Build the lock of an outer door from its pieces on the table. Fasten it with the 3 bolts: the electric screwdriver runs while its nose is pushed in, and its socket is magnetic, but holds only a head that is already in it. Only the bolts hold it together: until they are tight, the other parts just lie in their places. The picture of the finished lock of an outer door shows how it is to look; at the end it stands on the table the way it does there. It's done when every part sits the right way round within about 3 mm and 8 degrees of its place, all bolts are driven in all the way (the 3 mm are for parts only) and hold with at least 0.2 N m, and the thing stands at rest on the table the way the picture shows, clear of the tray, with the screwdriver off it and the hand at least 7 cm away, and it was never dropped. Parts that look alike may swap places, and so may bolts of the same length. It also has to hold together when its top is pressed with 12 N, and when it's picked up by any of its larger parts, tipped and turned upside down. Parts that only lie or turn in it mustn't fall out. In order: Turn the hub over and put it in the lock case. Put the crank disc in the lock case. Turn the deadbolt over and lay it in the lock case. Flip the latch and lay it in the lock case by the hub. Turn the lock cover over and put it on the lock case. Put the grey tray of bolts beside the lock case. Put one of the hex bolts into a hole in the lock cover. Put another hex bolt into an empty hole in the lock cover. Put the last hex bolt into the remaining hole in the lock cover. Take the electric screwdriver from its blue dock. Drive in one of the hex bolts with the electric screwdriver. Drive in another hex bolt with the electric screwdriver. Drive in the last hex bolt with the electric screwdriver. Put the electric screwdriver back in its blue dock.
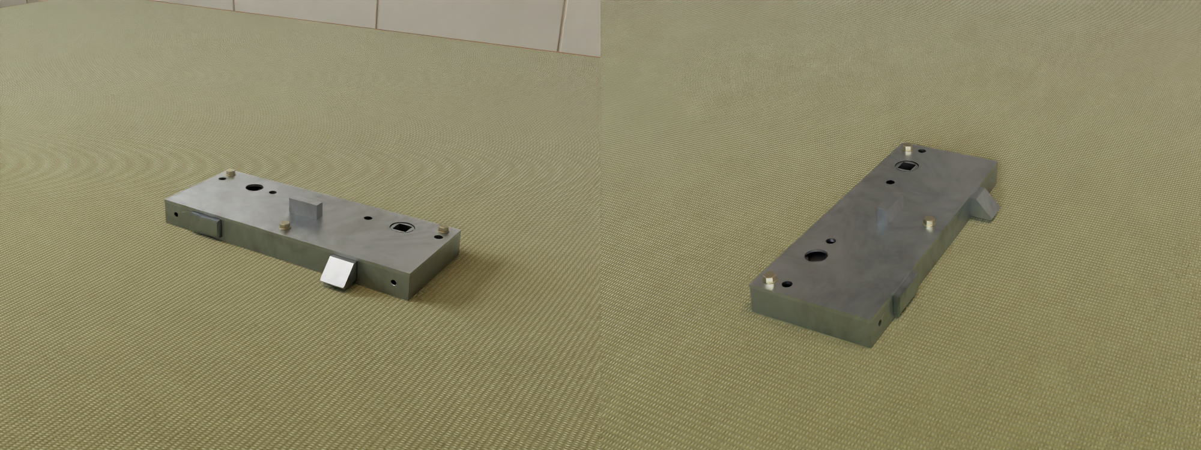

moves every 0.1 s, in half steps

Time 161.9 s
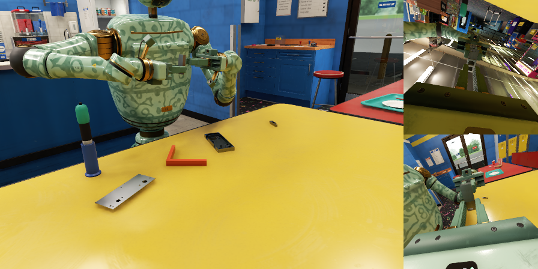C519 R484524486571510569569506428021e375513461 L488520490429489430570506429013e526572584

L492498492
L492498494
L492498494
L492498494
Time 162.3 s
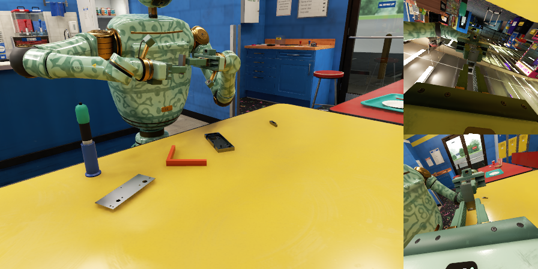C519 R484524486571510569569506428021e375513461 L487520489429489430570506429013e525572582

L492498494
L492496494
L492496494
L492496494
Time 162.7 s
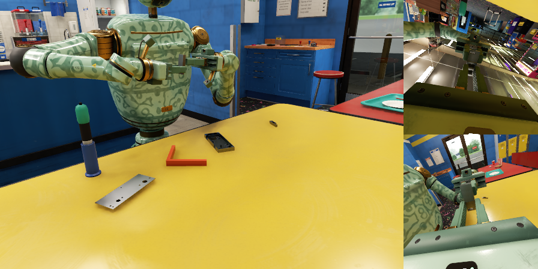C519 R484524486571510569569506428021e375513461 L485519487429490430570506429013e525571581

L494498496
L500500502
hold
hold
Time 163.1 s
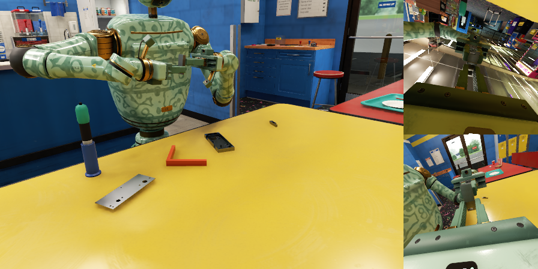C519 R484524486571510569569506428021e375513461 L485519487429490430570506429013e524571581

hold
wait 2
L500498502500500500518
hold
hold
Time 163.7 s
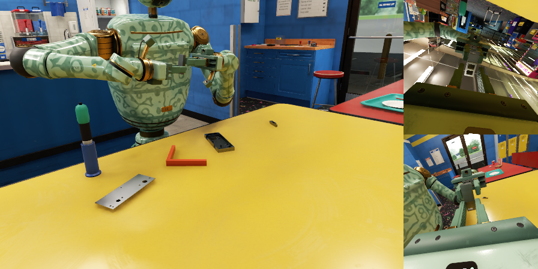C519 R484524486571510569569506428021e375513461 L485519487429490430570506429031e525571581

hold
L498498500
L496498498
L496500496
hold
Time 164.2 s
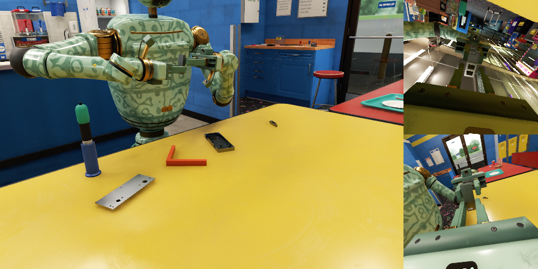C519 R484524486571510569569506428021e375513461 L485519486429490430570506429031e524571580

L498500500498500500497
hold
L500498500500500500497
L500498500500500500497
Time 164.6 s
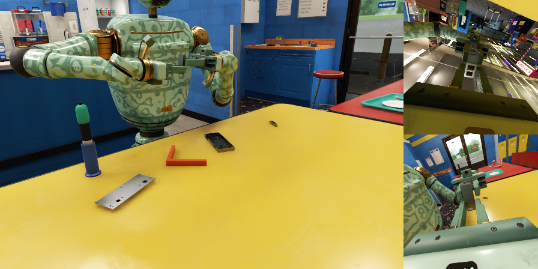C519 R484524486571510569569506428021e375513461 L484519486429489430570506429027e524571580

L500500502500500500497
L500500502500500500497
L500498502500500500497
L500498500500500500497
